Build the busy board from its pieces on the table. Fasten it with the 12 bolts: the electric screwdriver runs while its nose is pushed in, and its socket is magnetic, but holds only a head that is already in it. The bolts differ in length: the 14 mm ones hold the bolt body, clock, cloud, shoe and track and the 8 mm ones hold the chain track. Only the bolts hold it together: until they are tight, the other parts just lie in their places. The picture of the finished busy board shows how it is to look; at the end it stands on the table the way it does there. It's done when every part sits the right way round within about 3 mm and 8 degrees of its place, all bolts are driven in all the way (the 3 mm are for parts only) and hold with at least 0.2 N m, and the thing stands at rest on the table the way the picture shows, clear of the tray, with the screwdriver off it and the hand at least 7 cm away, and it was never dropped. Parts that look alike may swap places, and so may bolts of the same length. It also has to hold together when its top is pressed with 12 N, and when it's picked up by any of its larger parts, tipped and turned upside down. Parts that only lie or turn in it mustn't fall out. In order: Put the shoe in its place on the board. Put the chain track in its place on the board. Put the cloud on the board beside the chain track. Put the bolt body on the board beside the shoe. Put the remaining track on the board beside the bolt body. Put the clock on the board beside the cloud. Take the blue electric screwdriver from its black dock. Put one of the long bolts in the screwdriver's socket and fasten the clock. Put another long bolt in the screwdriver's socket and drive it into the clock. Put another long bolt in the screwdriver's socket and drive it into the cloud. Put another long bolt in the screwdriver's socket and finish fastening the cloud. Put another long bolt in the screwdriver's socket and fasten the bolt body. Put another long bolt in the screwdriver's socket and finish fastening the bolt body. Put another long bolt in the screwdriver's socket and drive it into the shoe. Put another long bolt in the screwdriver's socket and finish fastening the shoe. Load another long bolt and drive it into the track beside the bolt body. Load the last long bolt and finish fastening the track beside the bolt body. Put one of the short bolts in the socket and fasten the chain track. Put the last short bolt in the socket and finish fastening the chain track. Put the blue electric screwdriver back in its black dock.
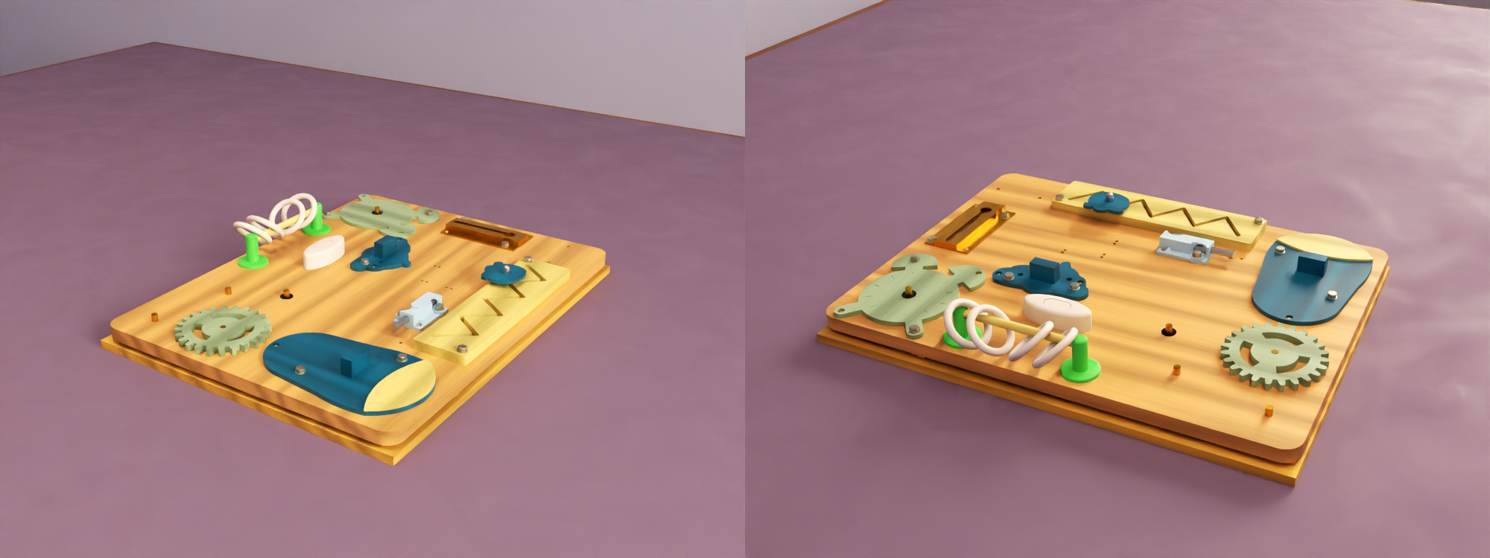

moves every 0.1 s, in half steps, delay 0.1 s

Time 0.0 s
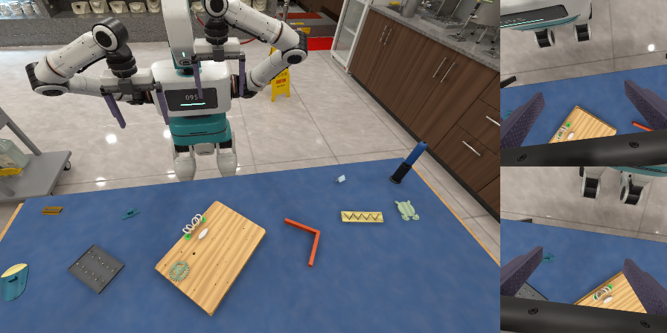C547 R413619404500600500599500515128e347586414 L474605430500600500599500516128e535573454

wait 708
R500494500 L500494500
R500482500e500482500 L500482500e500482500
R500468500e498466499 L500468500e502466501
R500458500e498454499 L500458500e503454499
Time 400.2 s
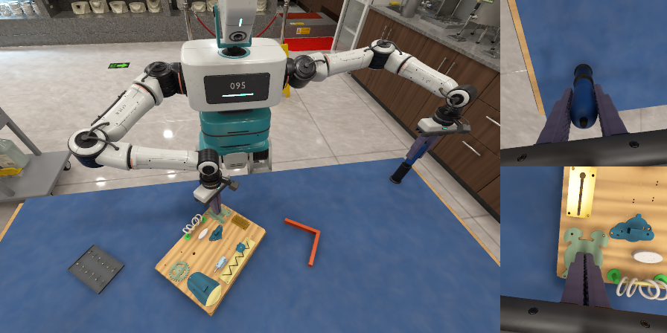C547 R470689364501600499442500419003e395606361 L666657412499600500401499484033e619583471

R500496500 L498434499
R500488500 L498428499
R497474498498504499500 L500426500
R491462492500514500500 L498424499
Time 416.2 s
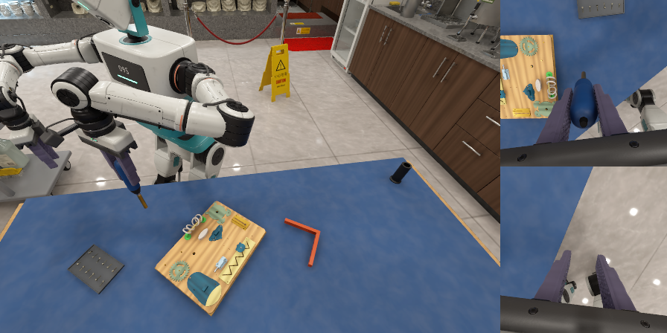C547 R318662391500600501452499588041e282593450 L424625348500600500407500537033e498580360

R509500489 L513498501 B522502579
R506500494499498502500 L506498502500498500500 B522502580
R504500498 L503498499 B521502579
L500498500 B520501576
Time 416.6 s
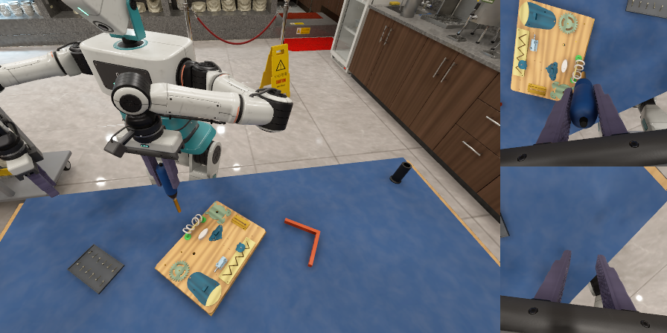C547 R338661359500600501431499572041e287593408 L451625346500600500401500512033e519580376

R495500504 L496498500 B520501573
R490500505500502500500 L491498496500502500500 B519501569
R488500507500504500500 L487498494500504500500 B517501563
R485498509498506499500 L485498493500506500500 B515501556
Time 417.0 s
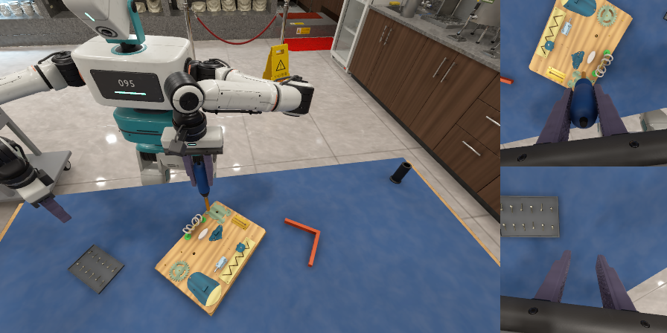C547 R359662338499600501417499556041e298593376 L472625348500600500400500491033e531580391

R479498510498506499500 L482496491500506500500 B514501549
R476500511500506500500 L480498487500506500500 B512500541
R475500510500506500500 L478498483500506500500 B509500533
R472500510500506500500e476492518 L476498482500506500500 B506500524
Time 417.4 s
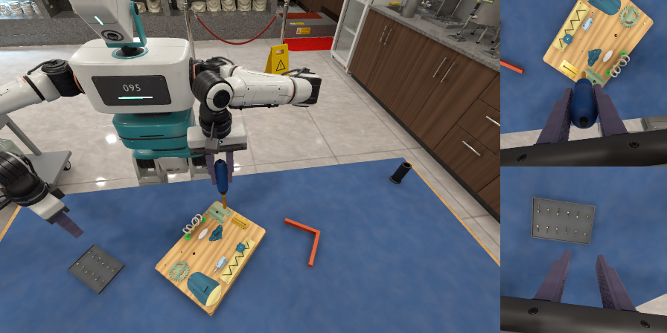C547 R370661328499600500412499548041e303593360 L482625350500600500402500481033e535580398

R471500512500508500500 L476496482498508499500 B504500514
R469500511500508500500 L474498481498508499500
R467502510501508498500 L474498481500508500500
R476500508501506498500 L480496487500506500500
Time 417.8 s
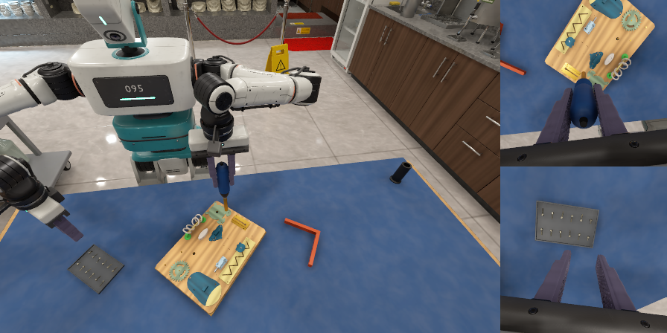C547 R368662328499600500413500550041e300592361 L480625347500600500401500483033e533579394

R488500507 L490496493
L498498496
hold
hold
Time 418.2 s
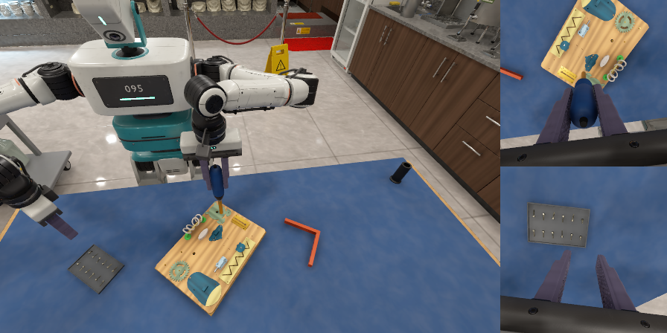C547 R365662329500600500414500551041e299592363 L478625345500600500401500485033e532578393

hold
R498498499
hold
R500500500
hold
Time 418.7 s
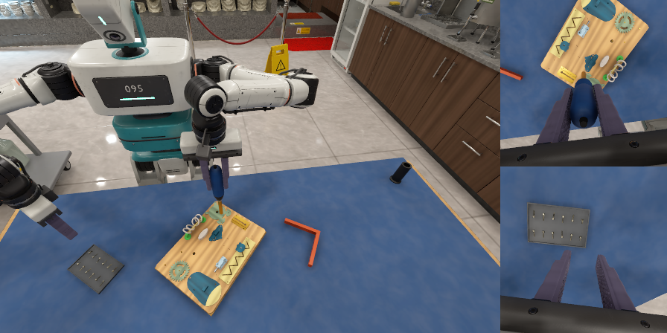C547 R365661329500600500414500551041e299592362 L478625345500600500401500485033e532578393

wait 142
R500500500500500500493
R508506498501500498500
R518518495504500498480
R532532487507498497500
R548546481509498497477
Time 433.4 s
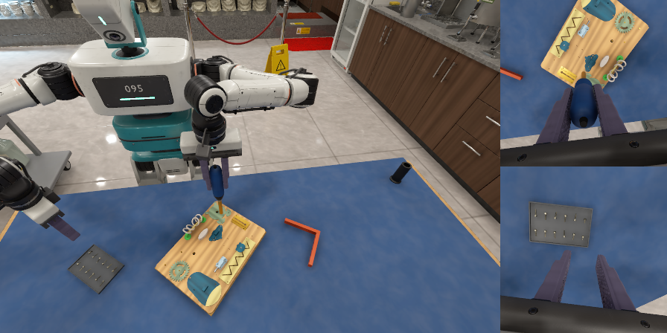C547 R368664328501600503414500551022e302594360 L478625345500600500401500485033e532578393

R558556476512500493500
R561560475510500492500
R561560475510498492500
R560558477510498492500
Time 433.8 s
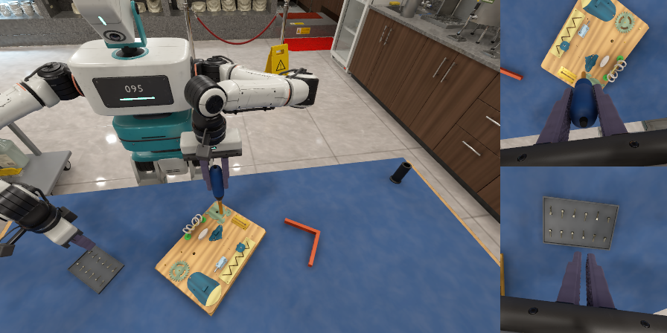C547 R381677323506599512414499550009e315602352 L478625345500600500401500485033e532578393

R545552482506500494500
R523542491502500497500
R507528497
hold
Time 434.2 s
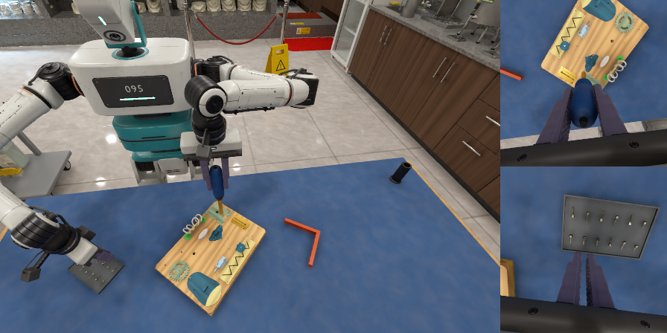C547 R389687320509598517413499550009e322607350 L478625345500600500401500485033e532578393

hold
hold
hold
hold
hold
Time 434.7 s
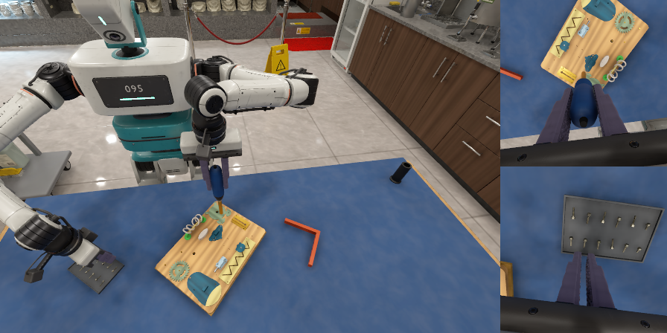C547 R389688320509598516413500550009e322607350 L478625345500600500401500485033e532578393

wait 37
R501502498
R499512494503504499500
R498522489504508498500
R497522491504508498500
R497516493
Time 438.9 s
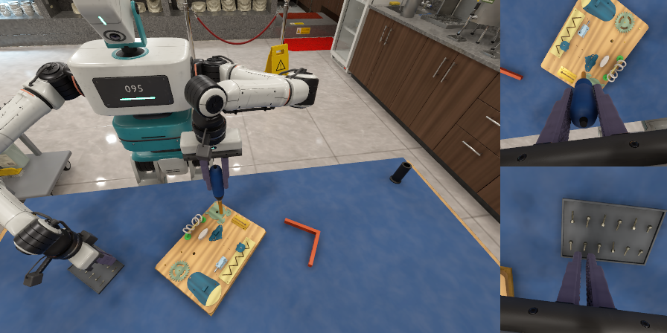C547 R389691318511598518415499553009e323609350 L478625345500600500401500485033e532578393

R499512497
R500510500
R500506500
R500504500
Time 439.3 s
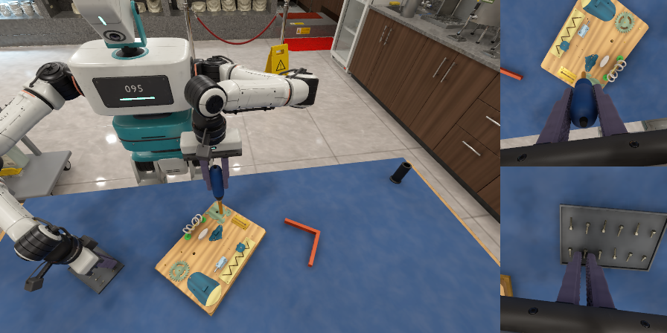C547 R388694318511598518416499554009e323610350 L478625345500600500401500485033e532578393

hold
R500502500500502500503
R500500500500502500503
R500500500500500500503
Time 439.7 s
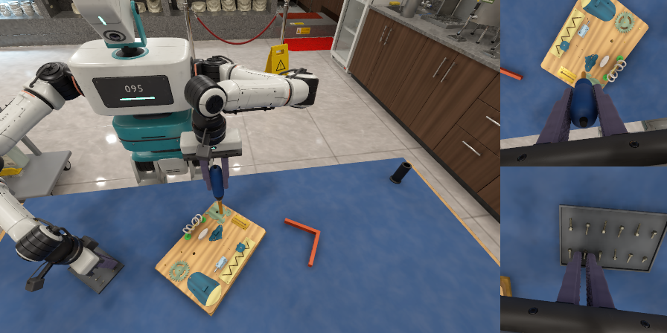C547 R388694318511598518416499554009e323610350 L478625345500600500401500485033e532578393

R500500500500500500503
R500500500500500500496
hold
hold
hold
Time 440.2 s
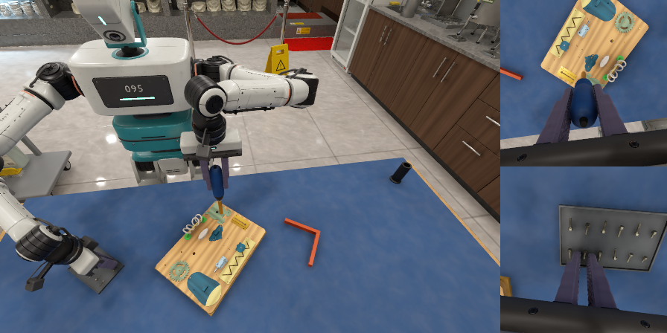C547 R388694318511598518416499554012e323610350 L478625345500600500401500485033e532578393

hold
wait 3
R498500499
hold
R498502496497500501500
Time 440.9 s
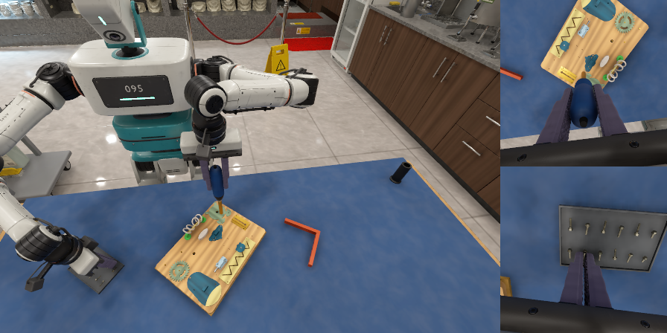C547 R388694317511598518416499554004e323610350 L478625345500600500401500485033e532578393

R499502497492500505500
R499502497488500507500
R498502499485500509500
R498504499484500511500
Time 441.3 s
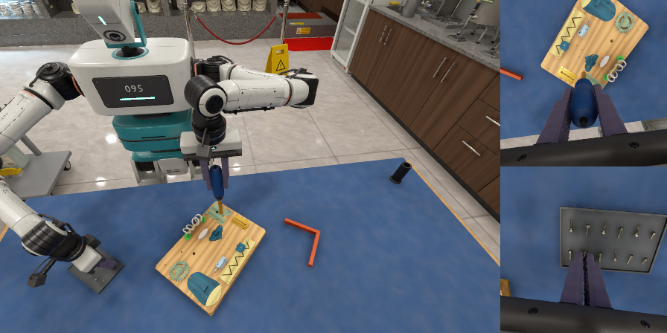C547 R388694317506599510416500554004e323609350 L478625345500600500401500485033e532578393

R500504500484500511500
R498502499487500509500
R498502496
R498502496499500502500
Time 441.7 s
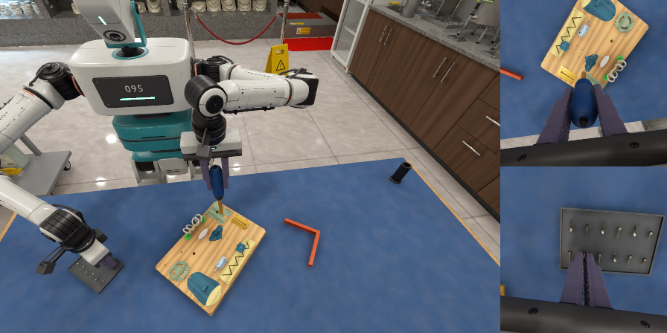C547 R388695317500600501416500554004e323608350 L478625345500600500401500485033e532578393

hold
hold
R498502499500500500495
hold
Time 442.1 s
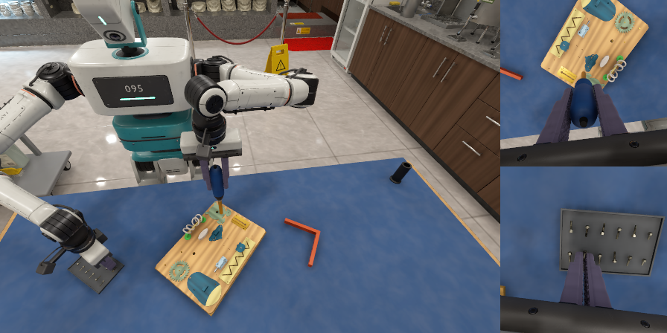C547 R388695316500600501416499554004e324608349 L478625345500600500401500485033e532578393

hold
hold
hold
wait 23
R499494502 L500492500
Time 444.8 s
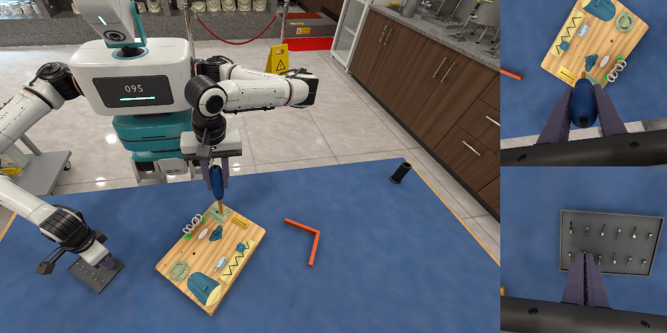C547 R388695316500600500416500554002e323608350 L478625345500600500401500485033e532578393

R501486503 L498484499e497484501
R509476504500490493500 L483480504e492474497
R518472512498478484500 L464484512
R531478522493462474500 L438496519
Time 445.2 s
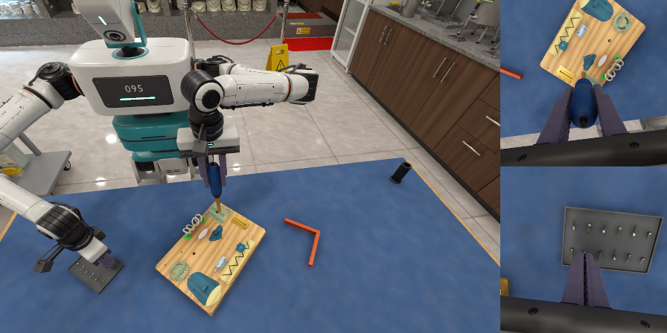C547 R389690317505600500412504547002e321607350 L474622346500600500401500485033e530575392

R546484532492448464500e454502523 L415512524e466486464
R553490536491440459500 L404522526
R554490537486438455500 L403522525
R550488537482444458500 L403522525502498501500
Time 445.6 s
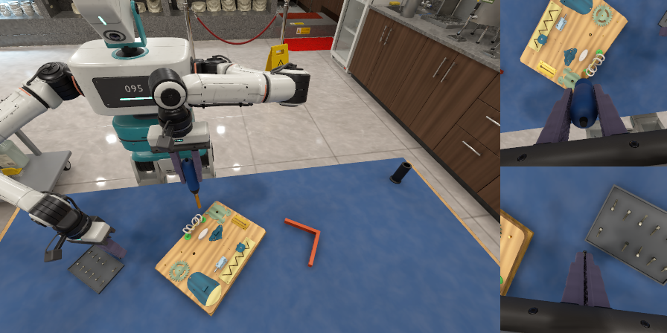C547 R401687325534594500406534505002e311609356 L454626351501600500401501485033e521572382

R543488533481452464500 L403522525
R533490523484464473500 L422524521
R519494515490478482500 L451524514
R517496514489480484500 L477516506501500503500
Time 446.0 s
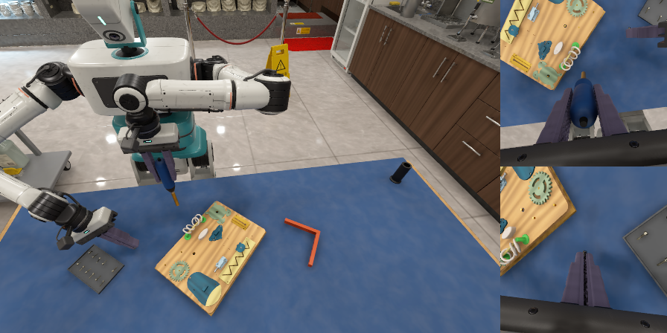C547 R408685330553585502418552475002e305612361 L438631356501600500401501484033e509572374

R526494519484476478500 L492506502
R535490527475468469500
R542484534467458462500
R540484530466462464500
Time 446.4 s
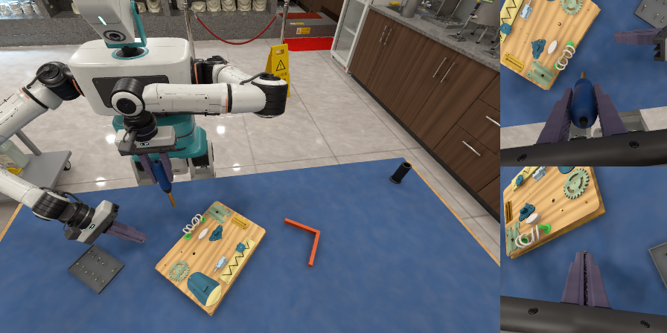C547 R415683336570572503440560447002e302617366 L436632356500600501401500484033e509573373

R531488525470472469500
R524492518477480476500
R516494513484486485500
R521492516479484481500
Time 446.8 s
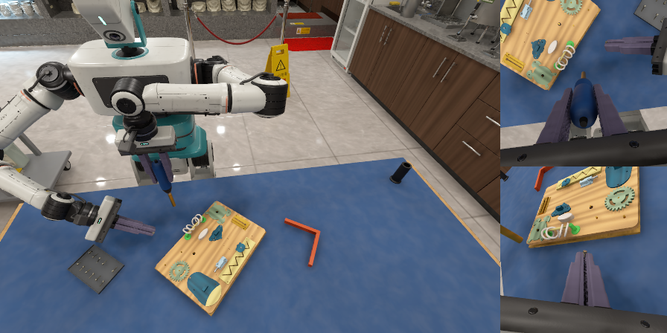C547 R421681340581559504461558428002e300622370 L436632356500600501401500484033e509573373

R531486525468478472500
R539484532457476463500
R542482534449476458500
R544482535446478455500
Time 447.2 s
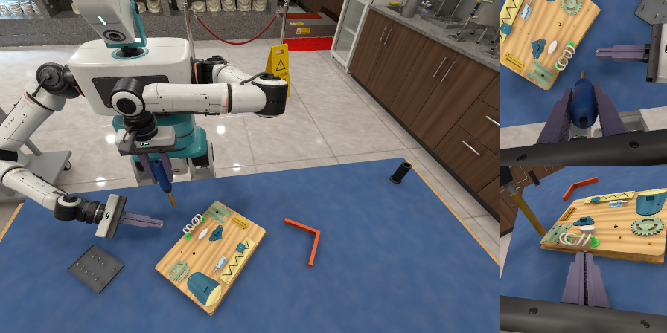C547 R429677346593537504489539409002e302635379 L436632356500600501401500484033e509573373

R543480537444482454500
R534482532449486460500
R524488525462490471500
R514494516478494483500
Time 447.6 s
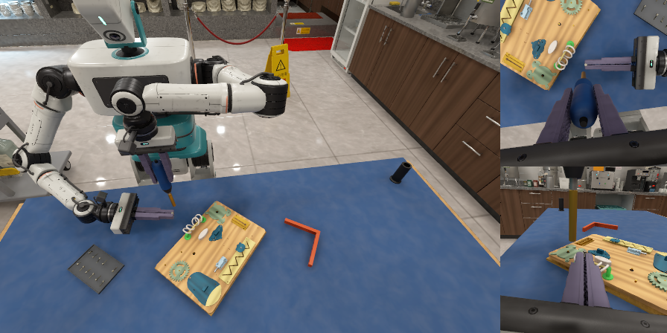C547 R436674353599511507506505400002e310651393 L437632356500600501401500484033e509573373

R506498506
R502498501
hold
hold
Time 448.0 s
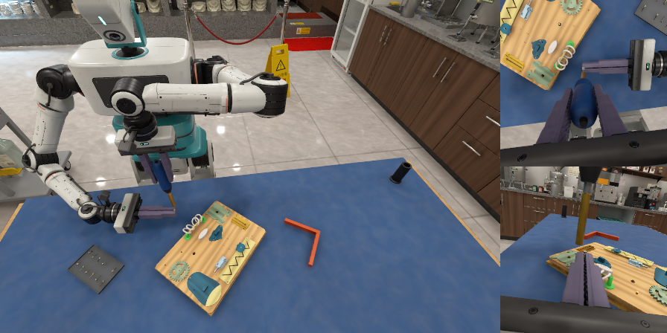C547 R437673354599508507507501400002e311652394 L436632356500600501401500484033e509573373

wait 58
L500500496
L502502489
L501506487
L499506490
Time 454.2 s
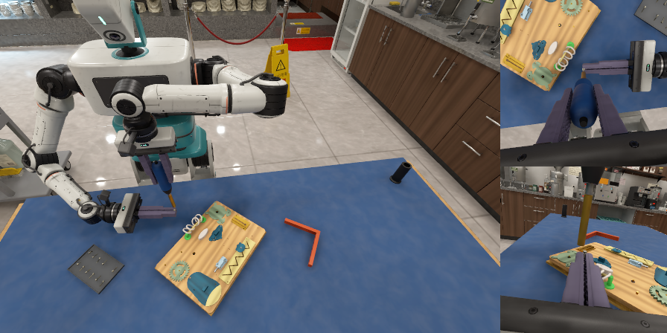C547 R437673354599508507507501400002e311652394 L437633355500600501401500484033e509573373

L499504494
L499504497
L500504500
L502504501
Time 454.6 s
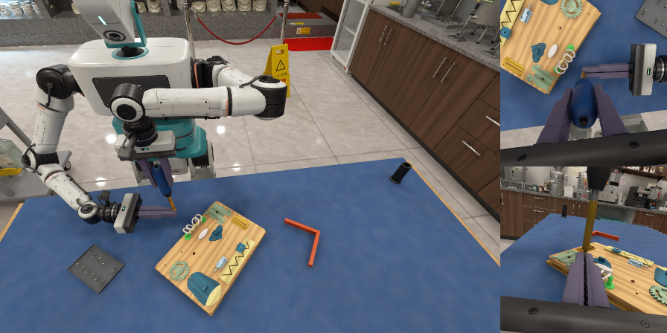C547 R437673354599508507507501400002e311652394 L437634353500600501401500484033e509574373

L502504501
L500506500
L500510500
L500512500
